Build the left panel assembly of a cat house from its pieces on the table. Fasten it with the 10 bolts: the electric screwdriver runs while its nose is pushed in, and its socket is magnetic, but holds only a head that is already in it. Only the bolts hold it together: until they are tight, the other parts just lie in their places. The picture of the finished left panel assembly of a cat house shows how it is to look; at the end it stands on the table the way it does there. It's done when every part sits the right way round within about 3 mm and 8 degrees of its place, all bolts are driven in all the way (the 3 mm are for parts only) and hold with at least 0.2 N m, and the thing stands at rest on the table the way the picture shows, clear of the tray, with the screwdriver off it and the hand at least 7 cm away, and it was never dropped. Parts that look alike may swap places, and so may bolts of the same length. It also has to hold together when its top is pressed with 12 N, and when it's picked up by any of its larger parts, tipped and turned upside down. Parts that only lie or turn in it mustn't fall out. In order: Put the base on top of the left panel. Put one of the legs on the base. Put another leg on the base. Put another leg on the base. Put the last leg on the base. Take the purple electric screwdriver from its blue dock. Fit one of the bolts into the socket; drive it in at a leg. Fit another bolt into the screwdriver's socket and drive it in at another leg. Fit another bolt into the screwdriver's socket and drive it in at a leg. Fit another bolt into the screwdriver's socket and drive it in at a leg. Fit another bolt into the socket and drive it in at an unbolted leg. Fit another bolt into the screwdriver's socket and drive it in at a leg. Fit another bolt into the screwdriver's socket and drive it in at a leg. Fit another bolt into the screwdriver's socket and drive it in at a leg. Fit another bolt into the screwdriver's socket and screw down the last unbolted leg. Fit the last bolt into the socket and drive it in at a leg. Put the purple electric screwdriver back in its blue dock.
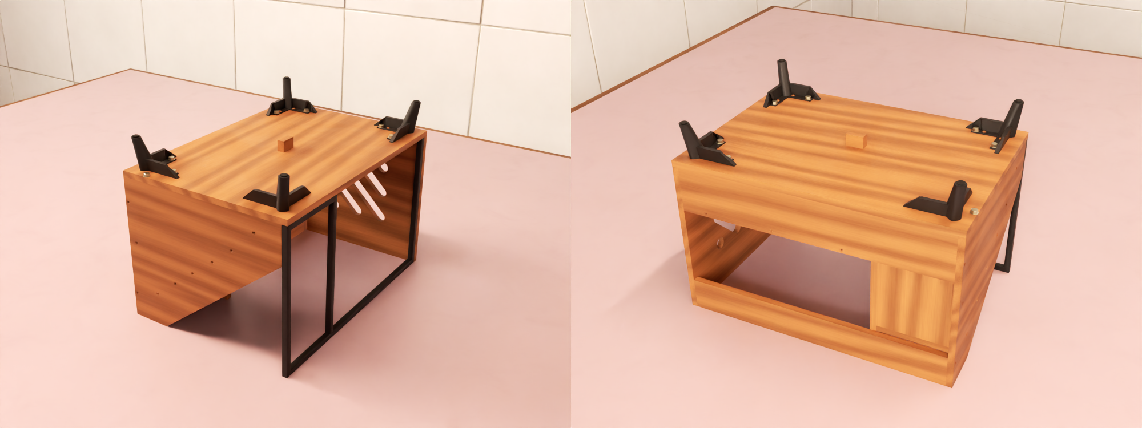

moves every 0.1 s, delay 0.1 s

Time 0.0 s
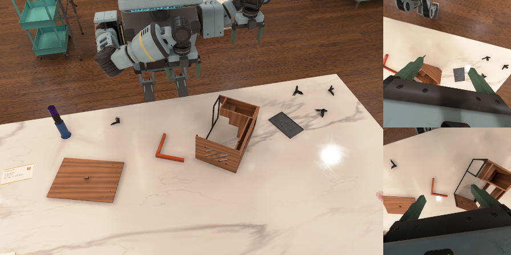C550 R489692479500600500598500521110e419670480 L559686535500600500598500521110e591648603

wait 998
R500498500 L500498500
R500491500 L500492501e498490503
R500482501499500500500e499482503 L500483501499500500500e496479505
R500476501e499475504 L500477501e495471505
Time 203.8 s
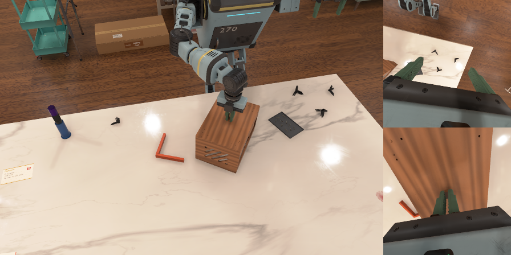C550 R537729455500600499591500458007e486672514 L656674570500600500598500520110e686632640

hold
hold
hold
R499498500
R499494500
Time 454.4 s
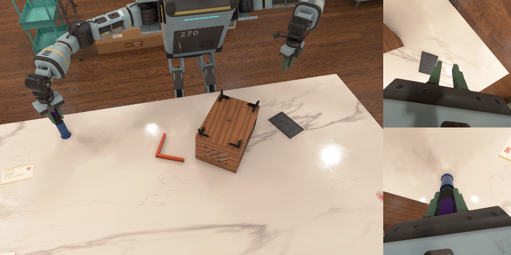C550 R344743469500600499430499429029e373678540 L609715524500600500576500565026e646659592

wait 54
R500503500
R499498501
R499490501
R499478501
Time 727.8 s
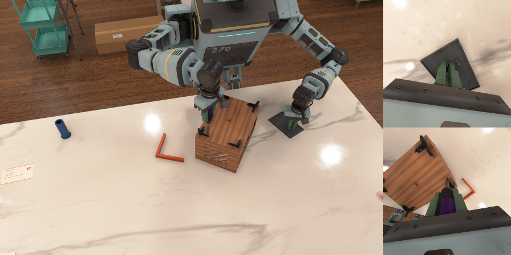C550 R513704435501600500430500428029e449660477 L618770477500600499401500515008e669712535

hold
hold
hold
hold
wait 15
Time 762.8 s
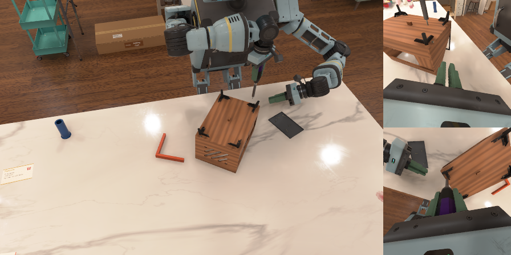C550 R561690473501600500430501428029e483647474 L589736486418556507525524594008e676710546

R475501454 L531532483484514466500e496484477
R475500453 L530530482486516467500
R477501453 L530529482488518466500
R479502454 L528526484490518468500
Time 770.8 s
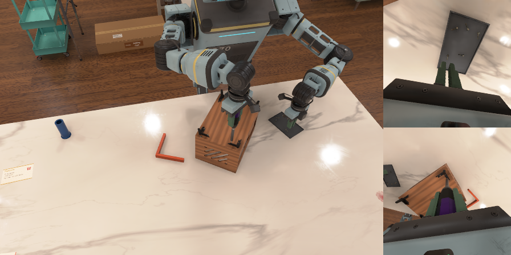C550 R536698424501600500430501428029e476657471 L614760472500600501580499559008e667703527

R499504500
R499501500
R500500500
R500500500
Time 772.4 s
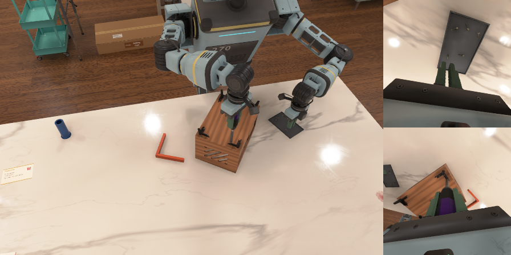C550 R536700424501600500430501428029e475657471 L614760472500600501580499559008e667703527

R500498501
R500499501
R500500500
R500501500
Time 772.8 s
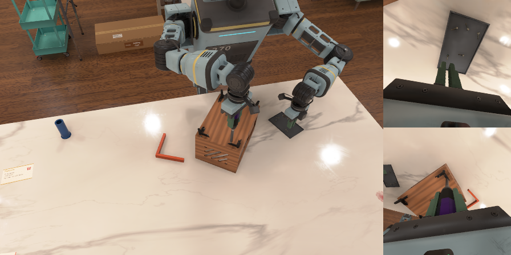C550 R536699424501600500430501428029e476657471 L614760472500600501580499559008e667703527

R500501500
hold
R500500500
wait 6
R499499500
R499497501
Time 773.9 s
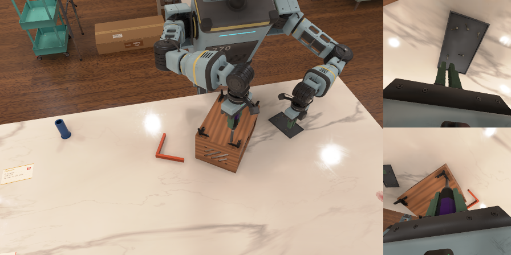C550 R536700424501600500430501428029e476657471 L614760472500600501580499559008e667703527

hold
hold
R500500501
R501502500
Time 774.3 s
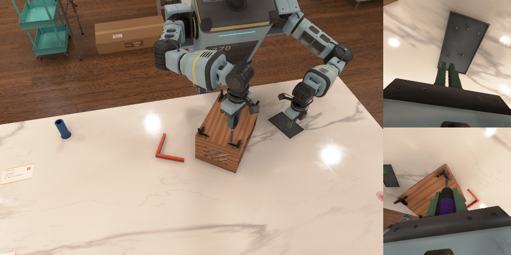C550 R536699424501600500430501428029e475657471 L614760472500600501580499559008e667703527

hold
hold
hold
hold
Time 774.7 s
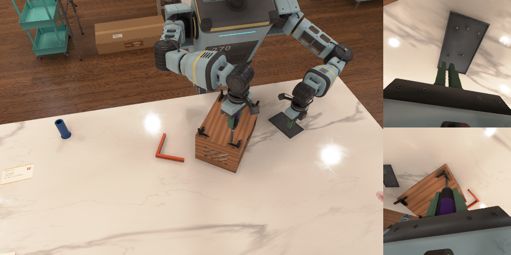C550 R536700424501600500430501428029e475657471 L614760472500600501580499559008e667703527

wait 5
R500501501
R500503501
R500505500
R500505500
R500504500
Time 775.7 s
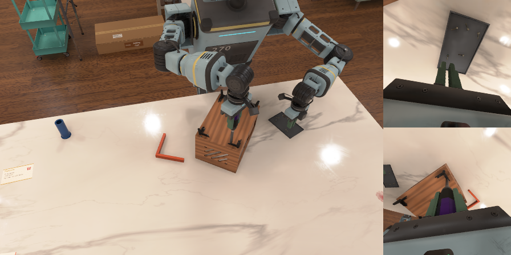C550 R536701424501600500430501428029e475658471 L614760472500600501580499559008e667703527

hold
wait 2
L500500500
R500504500
hold
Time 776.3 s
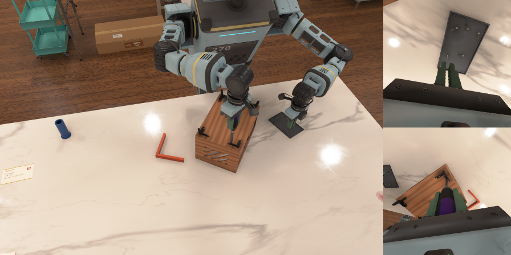C550 R536702424501600500430501428029e475658471 L614760472500600501580499559008e667703527

R500505500
hold
hold
R500505500
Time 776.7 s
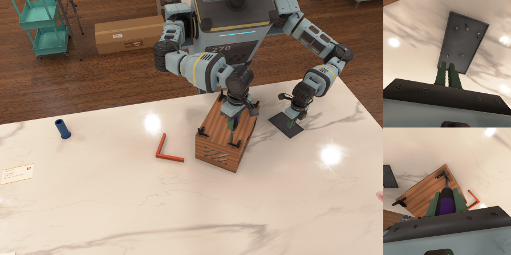C550 R536702424501600500430500428029e475658471 L614760472500600501580499559008e667703527

hold
hold
R500505500
hold
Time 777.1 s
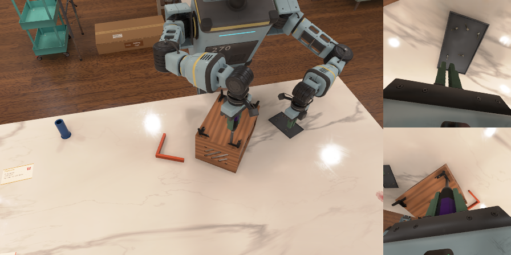C550 R536702424501600500430500428029e475658471 L614760472500600501580499559008e667703527

hold
R500505500
R500506500
hold
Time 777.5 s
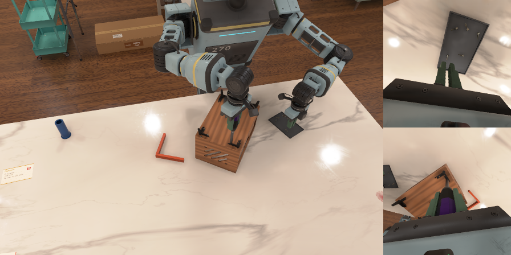C550 R536703424501600499430500428029e475659471 L614760472500600501580499559008e667703527

hold
hold
hold
hold
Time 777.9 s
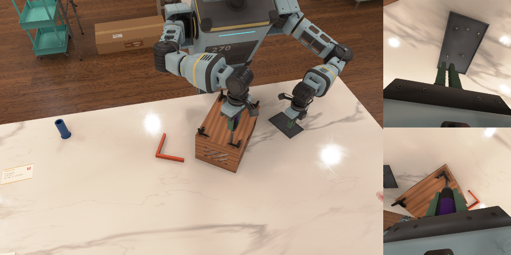C550 R536703424501600499430500428029e475659471 L614760472500600501580499559008e667703527

R500506500
hold
hold
hold
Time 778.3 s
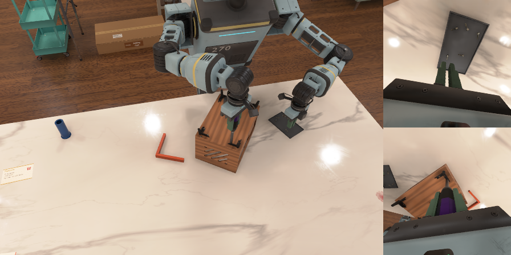C550 R536703424501600499430500428029e475659471 L614760472500600501580499559008e667703527

hold
hold
R500506500
hold
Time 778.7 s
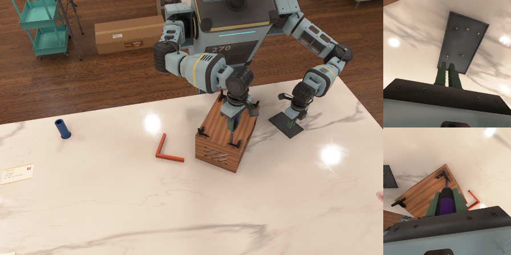C550 R536703424501600499430500428029e475659471 L614760472500600501580499559008e667703527

hold
hold
hold
hold
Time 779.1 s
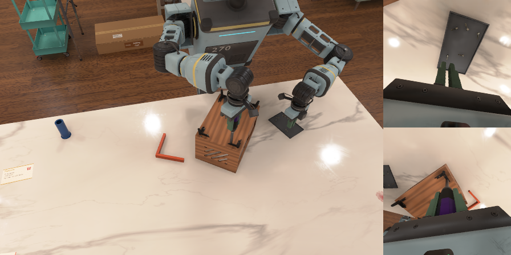C550 R536703424501600499430500428029e475659471 L614760472500600501580499559008e667703527

R500506500
hold
hold
hold
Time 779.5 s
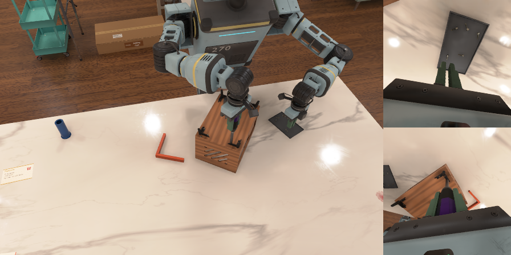C550 R536703424501600499430500428029e475659471 L614760472500600501580499559008e667703527

hold
hold
R500506500
hold
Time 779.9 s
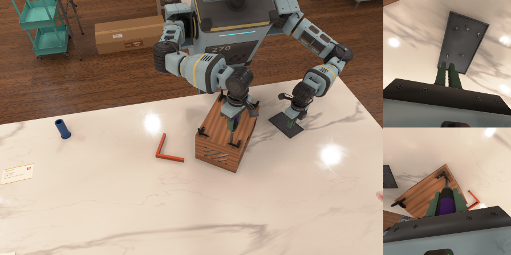C550 R536703424501600499430500428029e475659471 L614760472500600501580499559008e667703527

L500502500
L500505500
L499509499500499500500
L499513499500498500500
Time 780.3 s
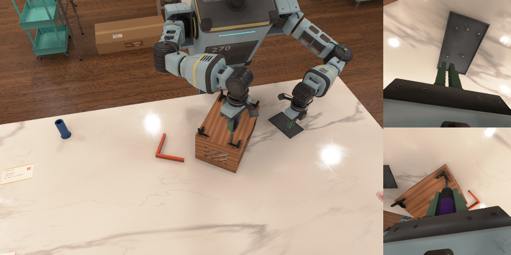C550 R536704424501600499430500428029e475659471 L614761472500600501580499560008e667703527

R500506500 L499515500500497500500
L500516500
L500514500500499500500
L500511500
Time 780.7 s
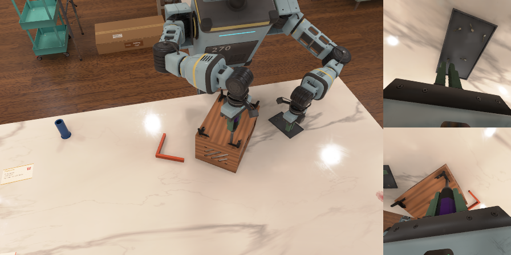C550 R536704424501600499430500428029e475659471 L614767472500600501578499562008e666706528

L500506499
L500504499
hold
hold
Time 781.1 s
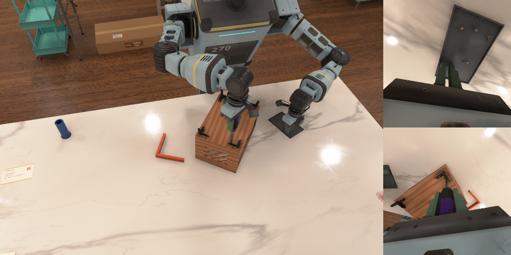C550 R536704424501600499430500428029e475659471 L614770472500600501578499562008e666707528

L499500500500500500497
hold
hold
hold
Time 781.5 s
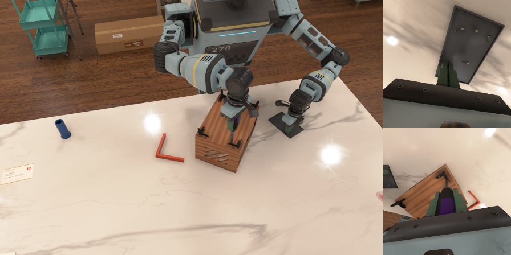C550 R536704424501600499430500428029e475659471 L613770472500600501578499562002e666707528

hold
hold
hold
hold
hold
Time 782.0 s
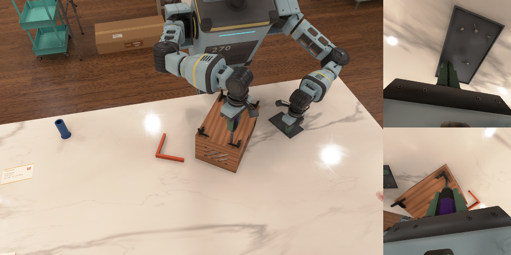C550 R536704424501600499430500428029e475659471 L613770472500600501578499562002e666707528

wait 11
L501498499
L501496499
L500492500500499501500e504494499
L499489501
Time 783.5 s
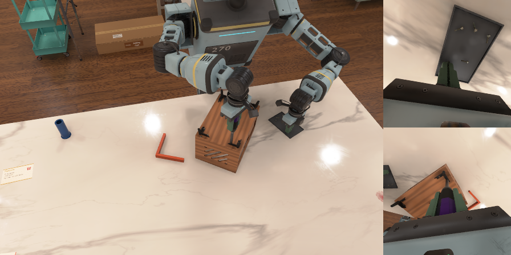C550 R536704424501600499430500428029e475659471 L614769472500600501578499562002e666707528

L494485503500497506500
L487481506502493512500
L479477511504489520500
R500506500 L469472516506485527500
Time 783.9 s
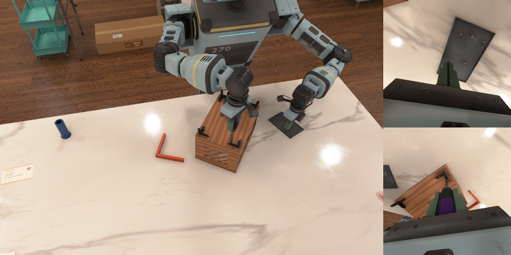C550 R536704424501600499430500428029e475659470 L611763474491600502574506567002e668705529

L465469518509483532500
L463467517512482535500
L462465517514483537500e509510524
L462464518516484537500
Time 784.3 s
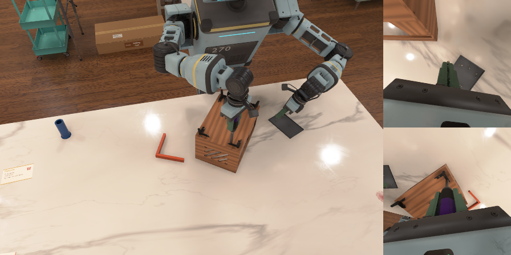C550 R536704424501600499430500428029e475659471 L595748482442581506544526586002e674709541

L462463519519486537500
L464462520521489537500
L469463518520491534500
L475467514518493530500
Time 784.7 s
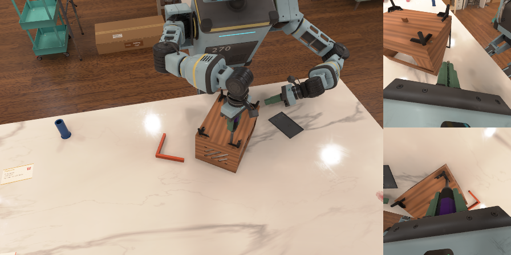C550 R536704424501600499430500428029e475659471 L579731490408538508515515598002e674717550

L482475510514496523500
L488484507509498516500
L493492504505499509500
L497497501
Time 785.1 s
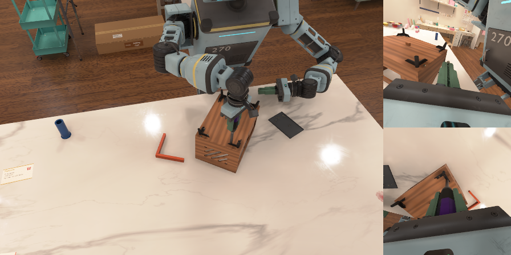C550 R536704424501600499430500428029e475659471 L572722494401508506506501600002e671723553

hold
hold
hold
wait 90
R500498500
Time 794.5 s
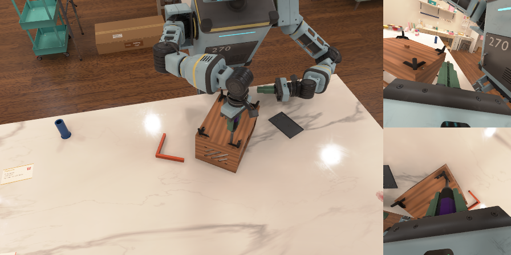C550 R536704424501600499430500428029e475659471 L572722494400507506506500600002e671723553

R500476500
R501462501
R502468504
R504486509
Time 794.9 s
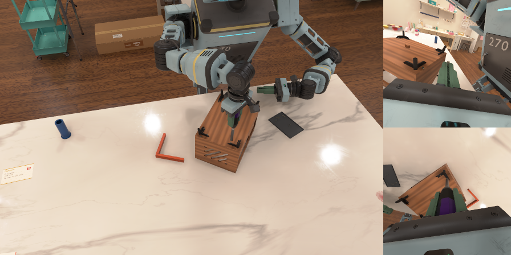C550 R536695424501600500430501428029e476655471 L572722494400507506506500600002e671723553

R507495516 L500501500
R513495525
R519494535
R523494542
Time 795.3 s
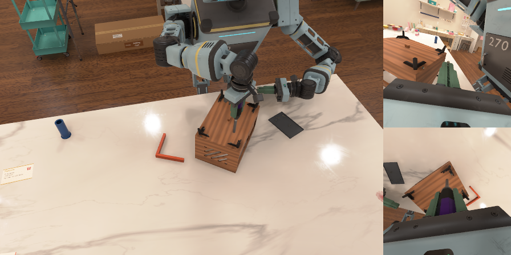C550 R539691431501600500430501428029e476653472 L572722494400507506506500600002e671723553

R525497545
R525499546
R525498544
R526496544
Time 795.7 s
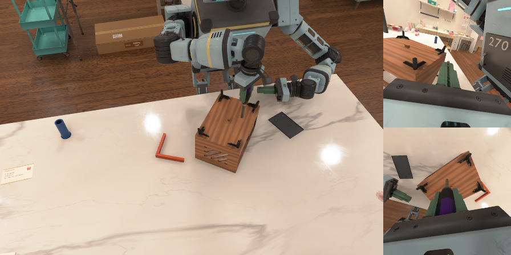C550 R549690450501600500430500428029e477651473 L572722494400507506506500600002e671723553

R525497546
R523498548
R522497548
R522497546e520488506
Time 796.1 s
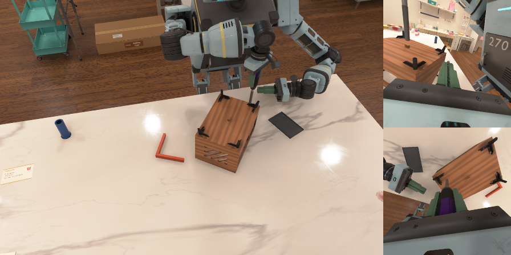C550 R560689470501600500430500428029e484648474 L572722494400507506506500600002e671723553

R522498542
R520500537
R516502528
R511504519
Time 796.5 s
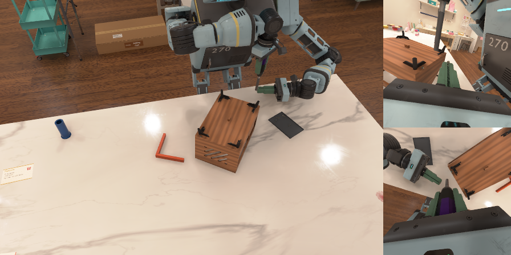C550 R570688490501600500430500428029e495643477 L572722494400507506506500600002e671723553

R506504511
R503504505
hold
hold
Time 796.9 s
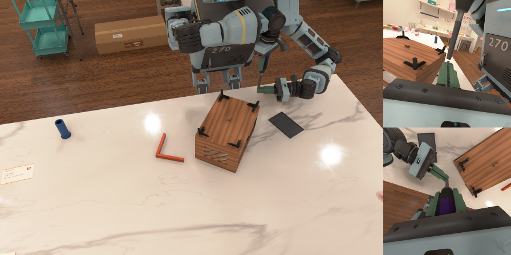C550 R572690494501600500430501428029e497643477 L572722494400507506506500600002e671723553

hold
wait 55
R499500500
R499501500
R498503501
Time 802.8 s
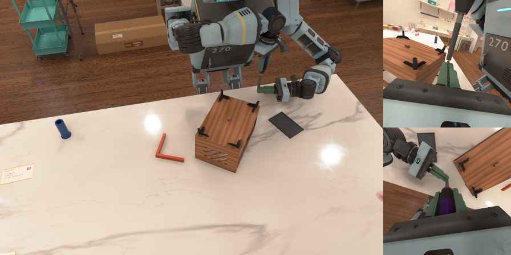C550 R572691494501600500430501428029e497644477 L572722494400507506506500600002e671723553

R498504501
R499505500
R500506500
R500508500
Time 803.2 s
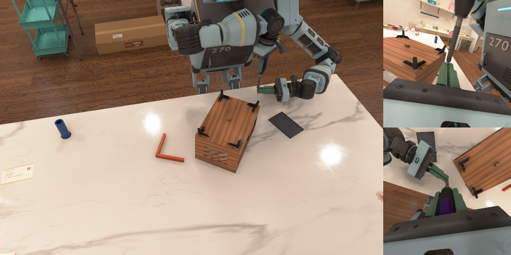C550 R572692494501600500430501428029e496644476 L572722494400507506506500600003e671723553

R500508500
R500506500
hold
L500497500500500501496
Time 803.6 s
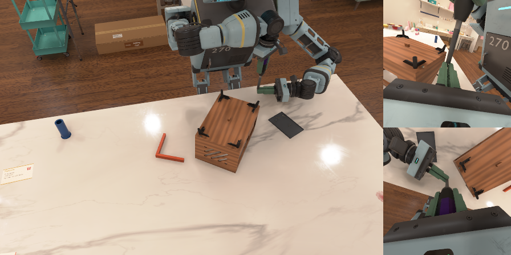C550 R572694494501600500430501428029e496645476 L572722494400508506506500600002e672723553

hold
hold
L500497500500500501508
R500503500
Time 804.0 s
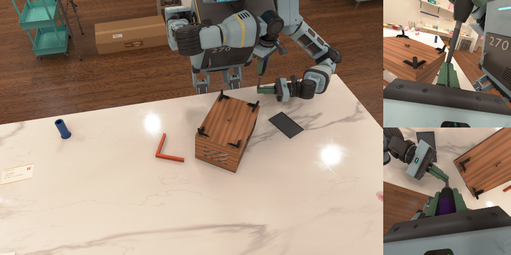C550 R572694494501600500430501428029e496645476 L572722494400508506506500600003e672723553

R500501499 L499498500500500501508
R499499499
R500499500
L500500500500500500500
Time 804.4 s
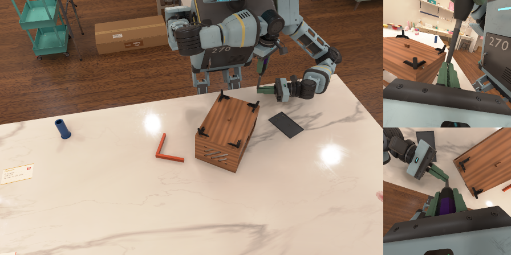C550 R572693494501600501430501428029e496645476 L572722494400507506506500600003e671723553

hold
hold
hold
hold
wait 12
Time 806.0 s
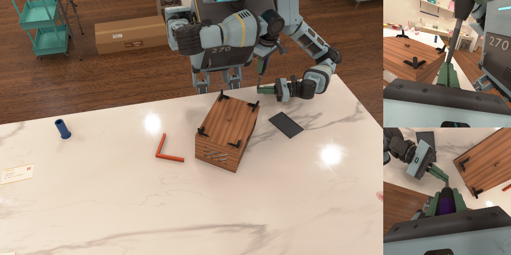C550 R572693494501600500430501428029e497645476 L572722494401508507507500600002e671723553

hold
hold
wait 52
L500500500500500500515
L500500500500500500507
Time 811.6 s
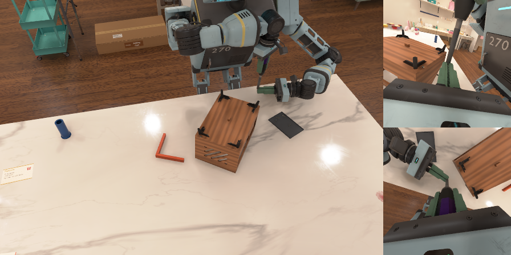C550 R572693494501600500430501428029e497645476 L572722494401508507507500600002e671723553

hold
R500497500 L502500501500500500497
R500495500 L505500501500500500497
R499493497 L510501500498500499497
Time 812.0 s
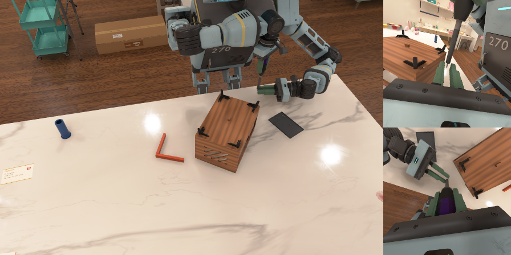C550 R572693494501600500430501428029e496645476 L573722494401508507507500600013e672723554

R498491493 L515503498494501497500
R495490486 L517507497487503493497
R491491477 L518512496480504489500
R487494467 L518517496473506485500
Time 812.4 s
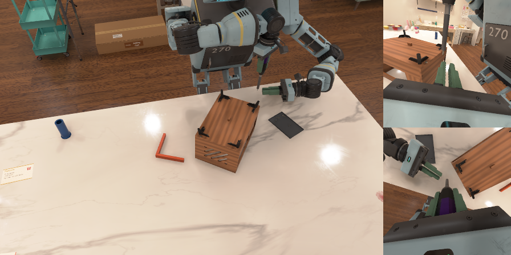C550 R570690490501600500430501428029e495644476 L579724493402516508510513599005e674721554

R483497459 L518520495468509483504
R481498456 L519521494466513481500
R480498456 L519521493467515480500
R480500455 L519521493468518480500
